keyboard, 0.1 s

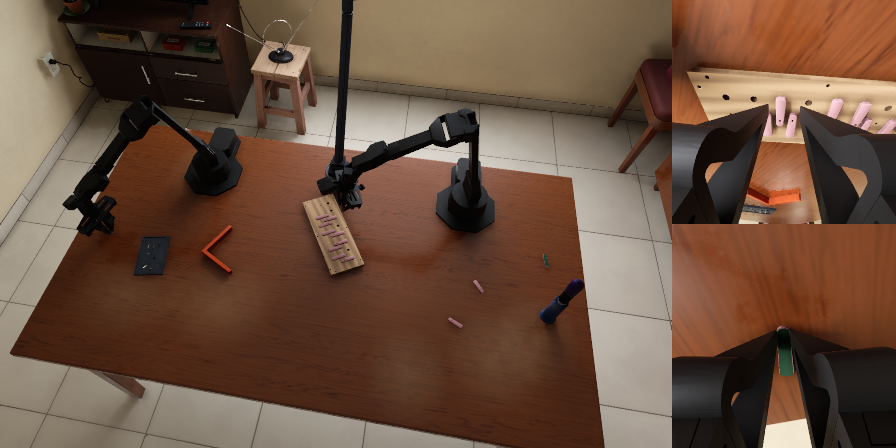R -801 1383 893, 0 100 -1, -38 -1 -93, 10. L 8 1318 945, -24 97 -8, 35 1 -94, 26. Camera 1395, -1 83 55, 100 1 0

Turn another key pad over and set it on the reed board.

R> d1 r6 w1 x10 L> r6
